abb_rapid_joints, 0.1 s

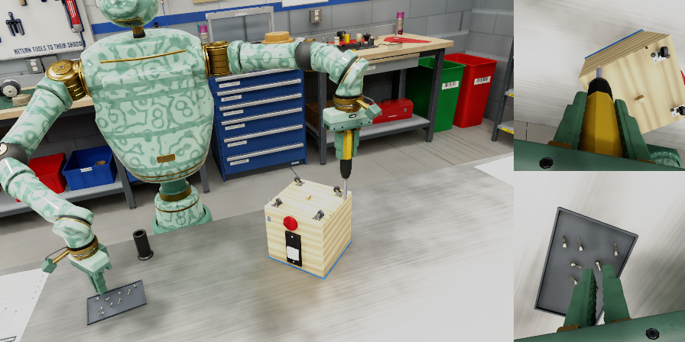R joints 65 34 -87 75 93 -83 117, 502 -223 51, 0 1 -100, -76 -65 -1, 9. L joints 97 55 -90 66 128 -113 48, 539 457 316, -1 -1 -100, 0 -100 1, 28. Torso joints 383. Base. Camera 1318 51 730, -87 19 -46, 26 96 -9
T_ROB_R: MoveAbsJ [64.9,33.7,-87.2,74.6,93.1,-83.0,117.1], vmax, fine, tool0;
T_ROB_R: g_MoveTo 8.9;
T_ROB_L: MoveAbsJ [97.4,55.4,-90.1,65.8,127.8,-113.2,48.0], vmax, fine, tool0;
T_ROB_L: g_MoveTo 27.7;
Set_torso [383.3];
Set_base [0.0,0.0,0.0];

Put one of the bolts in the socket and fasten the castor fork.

T_ROB_R: MoveAbsJ [64.5,33.4,-87.3,74.4,92.6,-82.6,116.7], vmax, fine, tool0;
T_ROB_R: g_MoveTo 9.4;
T_ROB_L: MoveAbsJ [97.0,55.1,-90.2,65.2,127.8,-113.1,47.6], vmax, fine, tool0;
T_ROB_L: g_MoveTo 0.0;
Set_base [0.0,-0.1,0.0];
